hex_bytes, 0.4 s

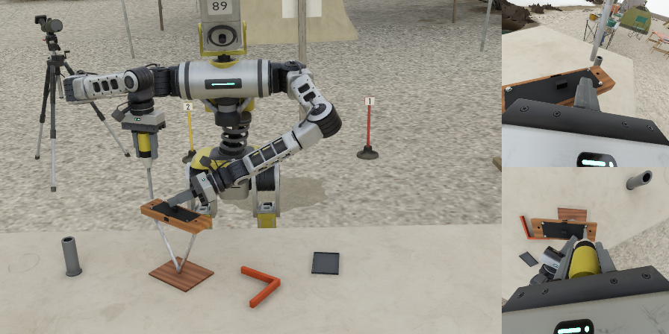R -311 550 1485, 0 100 0, -93 0 38, 38. L -256 703 1492, -92 30 -25, -26 1 97, 0. Base. Camera 922, -2 38 93, 100 4 0

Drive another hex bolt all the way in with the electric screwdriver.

80181A872800800800BF8800800800800800800FFF800800800
